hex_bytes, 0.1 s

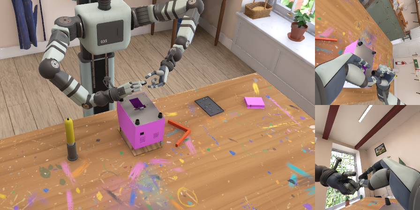R -5 925 1290, 88 0 47, 33 -71 -62, 7, tips 13 25 105, 13 51 106, 6 36 56, -8 35 50. L 23 925 1305, -88 0 -47, -33 -71 62, 17, tips 12 -18 104, 13 -61 106, 6 -36 62, -9 -34 56. Base. Camera 1218, 4 63 78, 100 -7 0

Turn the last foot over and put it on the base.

800800800800800800FFF8008008008008008008008008008008008007FF7F583C800800800C8A800800800800800800800800800800800800800800800
